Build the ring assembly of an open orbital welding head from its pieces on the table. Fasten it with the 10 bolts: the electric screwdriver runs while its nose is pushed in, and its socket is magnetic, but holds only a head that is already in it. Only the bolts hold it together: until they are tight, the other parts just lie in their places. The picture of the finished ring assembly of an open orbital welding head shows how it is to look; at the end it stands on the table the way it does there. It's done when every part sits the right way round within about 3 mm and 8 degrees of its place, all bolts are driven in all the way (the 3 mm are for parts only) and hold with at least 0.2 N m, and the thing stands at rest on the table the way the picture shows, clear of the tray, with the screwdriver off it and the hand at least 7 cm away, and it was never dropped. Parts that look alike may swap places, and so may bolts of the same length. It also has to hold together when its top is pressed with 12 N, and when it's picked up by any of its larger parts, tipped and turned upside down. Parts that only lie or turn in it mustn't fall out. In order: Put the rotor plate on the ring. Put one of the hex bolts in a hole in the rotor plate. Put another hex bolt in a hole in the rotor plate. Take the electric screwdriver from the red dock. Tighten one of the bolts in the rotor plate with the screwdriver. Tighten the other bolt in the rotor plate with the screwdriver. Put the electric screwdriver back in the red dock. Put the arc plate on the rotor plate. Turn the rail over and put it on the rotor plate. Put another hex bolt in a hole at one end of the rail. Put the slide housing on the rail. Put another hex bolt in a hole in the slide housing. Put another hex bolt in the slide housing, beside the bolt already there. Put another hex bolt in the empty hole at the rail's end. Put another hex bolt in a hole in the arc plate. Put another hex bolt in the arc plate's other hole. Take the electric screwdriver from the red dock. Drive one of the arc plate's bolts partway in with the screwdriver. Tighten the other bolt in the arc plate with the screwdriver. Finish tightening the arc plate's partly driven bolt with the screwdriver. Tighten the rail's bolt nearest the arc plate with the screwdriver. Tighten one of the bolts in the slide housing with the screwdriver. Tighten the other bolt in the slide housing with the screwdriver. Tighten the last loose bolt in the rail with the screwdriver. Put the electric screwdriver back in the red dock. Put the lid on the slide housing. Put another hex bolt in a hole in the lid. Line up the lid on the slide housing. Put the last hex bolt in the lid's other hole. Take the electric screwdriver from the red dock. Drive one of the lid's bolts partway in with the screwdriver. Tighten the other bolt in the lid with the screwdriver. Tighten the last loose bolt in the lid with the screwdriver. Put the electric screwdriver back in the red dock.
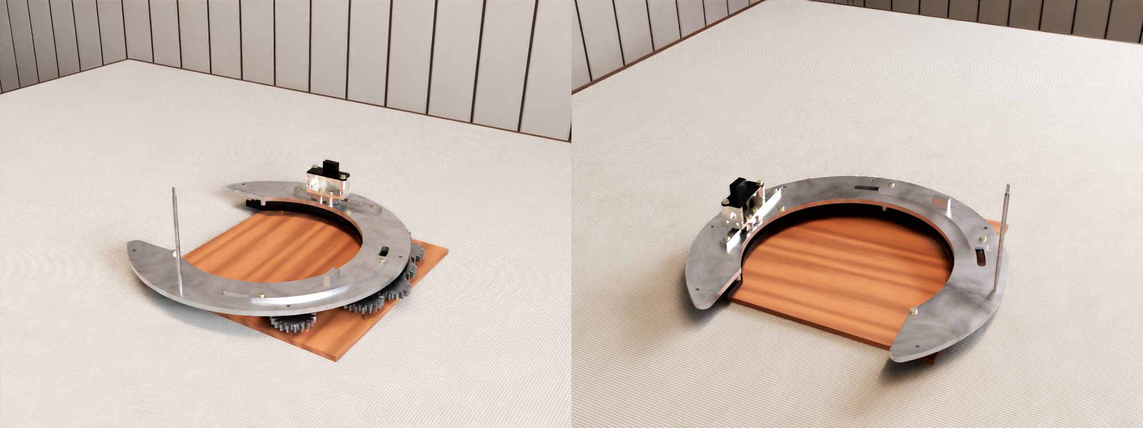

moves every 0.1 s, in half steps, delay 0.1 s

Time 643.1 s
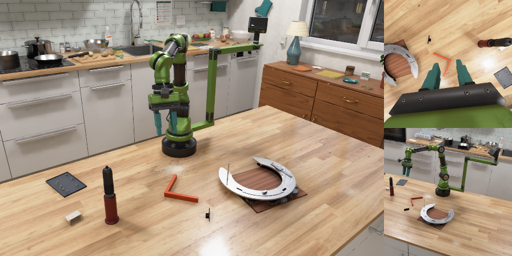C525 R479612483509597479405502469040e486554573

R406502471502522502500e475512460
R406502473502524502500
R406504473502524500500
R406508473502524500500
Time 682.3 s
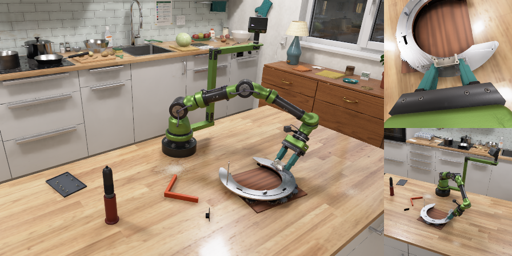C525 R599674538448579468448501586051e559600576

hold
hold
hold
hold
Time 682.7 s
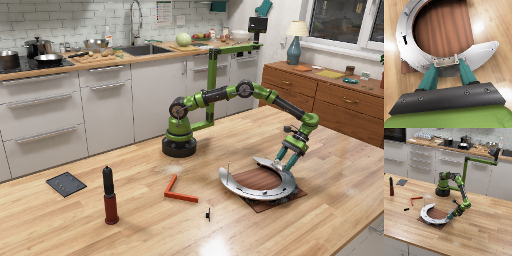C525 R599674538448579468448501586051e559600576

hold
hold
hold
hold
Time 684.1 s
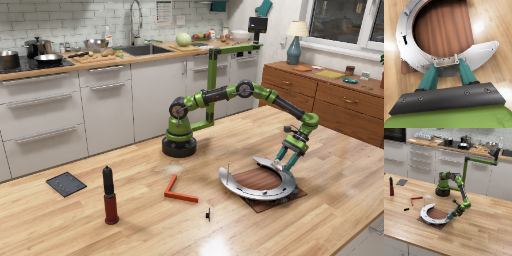C525 R599674538448579468448501586051e559600576

hold
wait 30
R500502500502500500515
R500502500502500500509
hold
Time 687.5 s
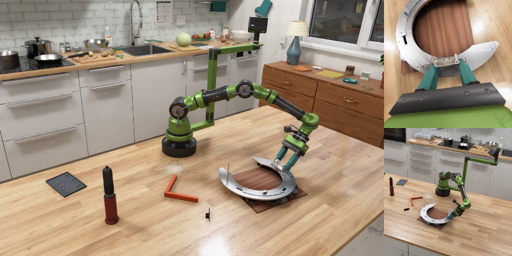C525 R599674538447579468448500586051e559601576

hold
hold
hold
hold
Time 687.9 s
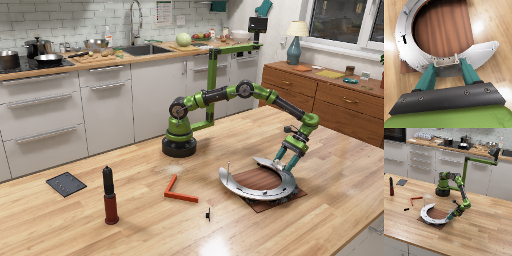C525 R599674538448579468448500586060e559601576

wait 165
R502494500
R506482502
R508462505500504498500
R506444506500514498500
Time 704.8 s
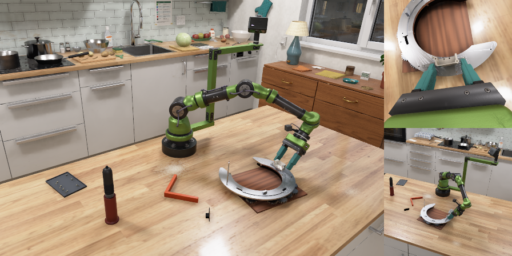C525 R600671538448579469449500586060e559600576

R494436504502528496500
R480438498502542494500
R470442494503550492460
R462448493503550492460
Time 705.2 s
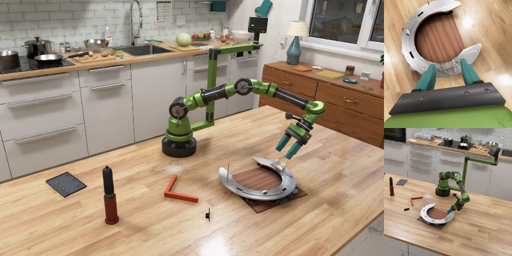C525 R597657538445582483472501596060e557597574

R455454486502550494460
R447462482501550492460
R438468473501550492472
R431470465498548494500e453448484
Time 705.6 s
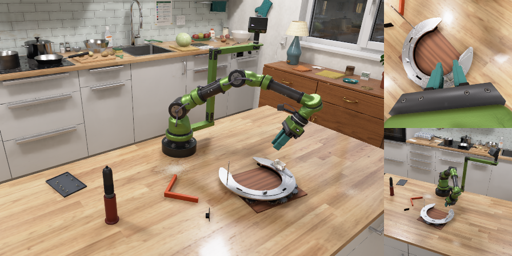C525 R586648535448585505510500599018e549587569

R427476462498544494500
R425482464498540494500
R421488460498540494500
R419492458496538496500
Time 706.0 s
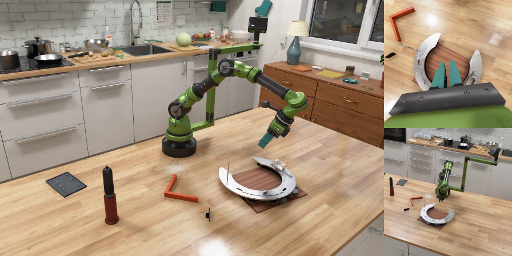C525 R570643527457588520543500590012e538576566

R417496457496536496500
R417496455496536496500
R417496455496536496500
R417498455496534496500
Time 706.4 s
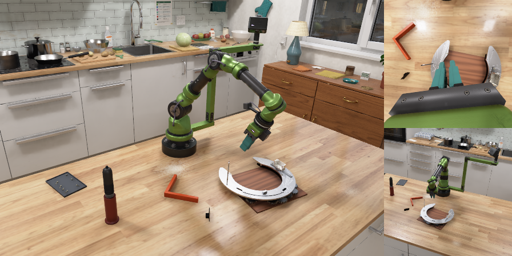C525 R551642517468590528567500574012e528569563

R417500455496532498500
R417500455496532498500e477494486
R415500457494534498500
R413500461494534498500
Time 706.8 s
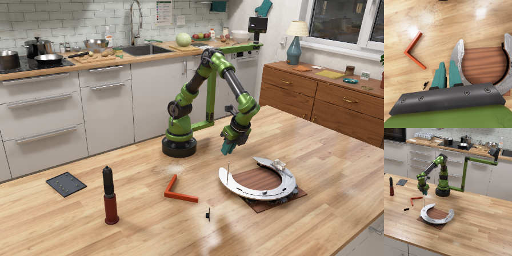C525 R532642508478592533584500555012e520566559

R410500465496534498500
R410500469494534498500
R410502475494534500500
R411502479494534500500
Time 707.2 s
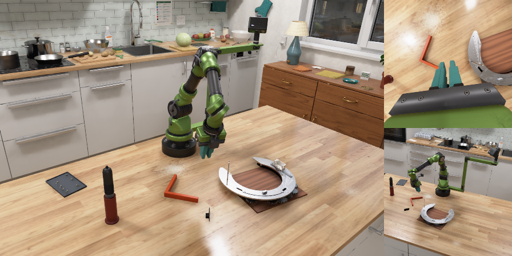C525 R512642501489594533595500531012e514565556

R411500483494534500500
R409498487494534500500
R404498491494534500500
R404500495494534500500
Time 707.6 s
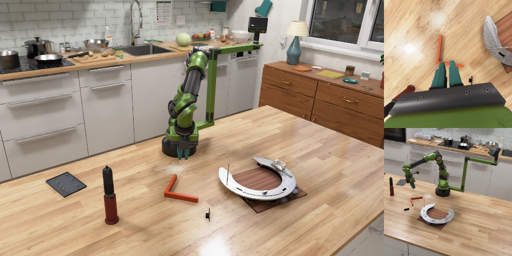C525 R492642498498595531600500504012e507564553

R406500497494534502500
R406502499494532502500
R406502503494532502500e477506482
R409500509496534502500
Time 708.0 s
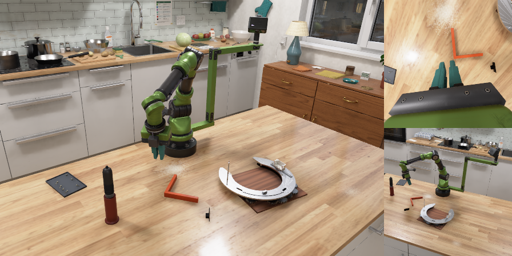C525 R471642498506596526598500478012e500564550

R409498513496534502500
R407498513494532504500
R407498515494532504500
R406500519496534504500
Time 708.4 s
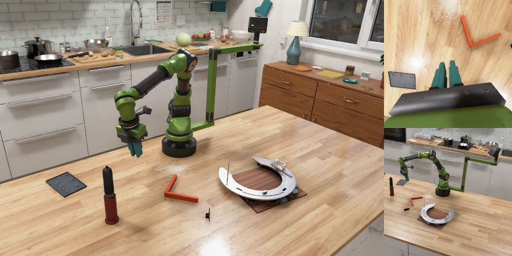C525 R450642501510597520589500454012e494566547

R406504521496534504500
R408508521496534504500
R410510519496536506500
R410514517496538506500
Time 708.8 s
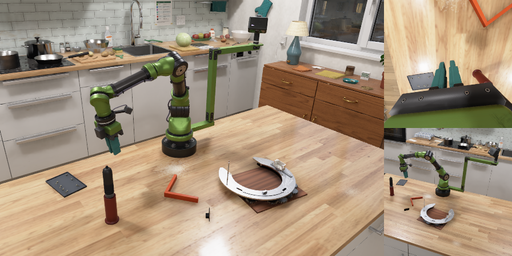C525 R430643505512598514573500432012e485568542

R411518515496538506500
R413522513496540506500
R419528510495542508500e458538473
R427534506495544508500
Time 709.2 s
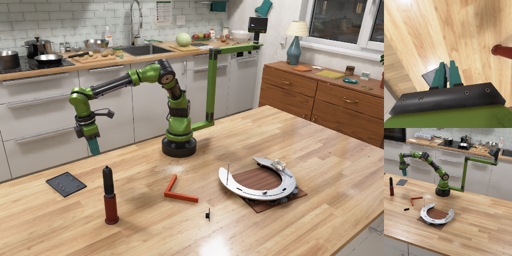C525 R410647509512599507549501413012e474574537

R435544505495546508500
R446556502497548508500
R458564499499546510500
R466568495499546510500
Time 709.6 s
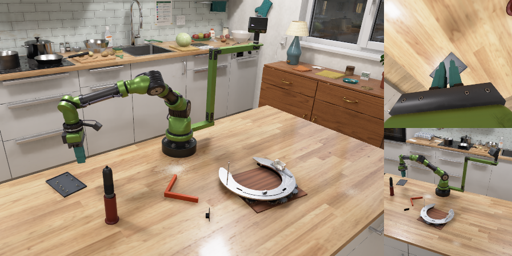C525 R397658510507600502516501401012e465584531

R470566494497542508500
R474560494500536506500
R480550494500530506500e496544478
R484542495500524504500
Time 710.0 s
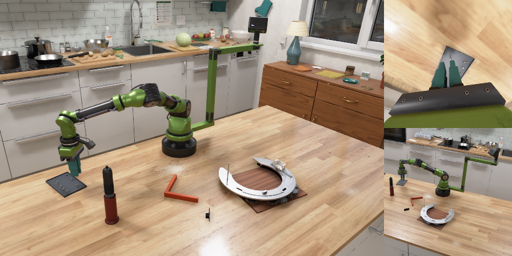C525 R390672509502600500485501401012e462594526

R490534495500514504500
R496526498500506502500
R502516498
hold
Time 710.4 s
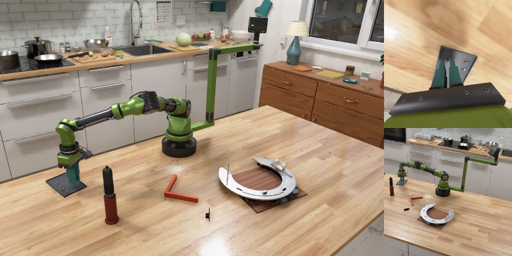C525 R389679508500600500476500403012e461600523

R502502500500500500500
R500500500
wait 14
R500502500
R500506500
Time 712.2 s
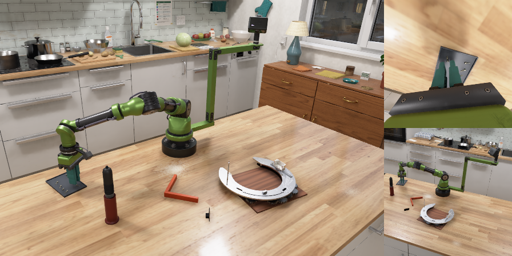C525 R389679508500600500476500403012e461600522

R500512500
R500516498
R500516500
R500512500
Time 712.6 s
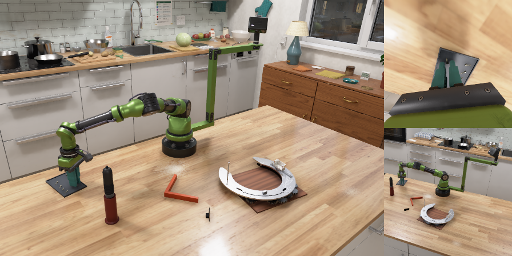C525 R389682508500600500476500403012e461602522

R500510500
R500506500
R500504502
R500504502500500500488
hold
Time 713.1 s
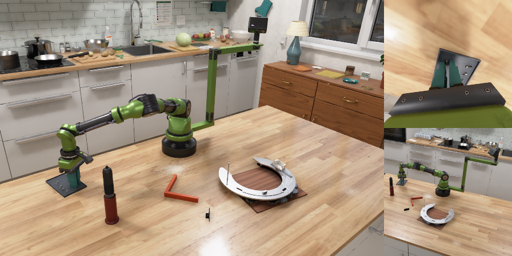C525 R389684508500600500476500403012e461602522

hold
R502504500
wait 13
R502502500
R502494500
